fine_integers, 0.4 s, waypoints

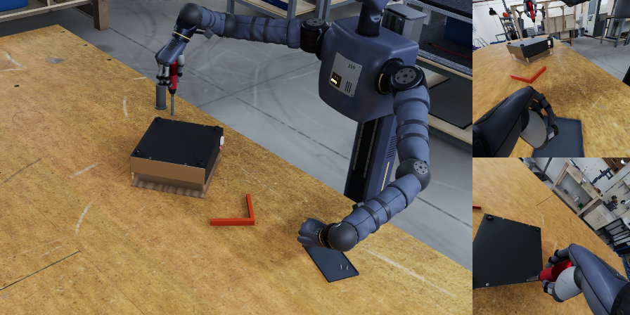R 607 -292 267, -8 -3 -100, 97 22 -9, 22, tips 15 29 123, 24 66 125, 6 67 124, -10 42 56, -22 42 51. L 500 371 37, -45 -21 -87, -28 96 -9, 0, tips 18 -39 106, 19 -51 108, 6 -45 63, -10 -43 56, -22 -42 51. Base. Camera 1475 1273 1152, -49 -67 -55, -83 56 6
60745,-29166,26728,-19262,-24200,1181,2227,1525,2936,12334,2361,6637,12453,593,6688,12446,-985,4242,5642,-2165,4159,5092,50042,37060,3678,3429,-26102,2132,0,1846,-3907,10594,1936,-5123,10786,632,-4468,6284,-993,-4273,5617,-2188,-4176,5102,0,0,0

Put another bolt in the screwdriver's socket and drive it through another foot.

56966,-19928,29535,-14740,-27346,1313,730,1626,4833,11734,2236,5890,12242,575,5968,12199,-989,4206,5610,-2107,4083,5138,48872,24326,7214,5080,-21462,4742,0,2035,-4996,9988,2132,-4023,9985,630,-4473,6327,-1008,-4214,5636,-2152,-4166,5130,-2,1,-3
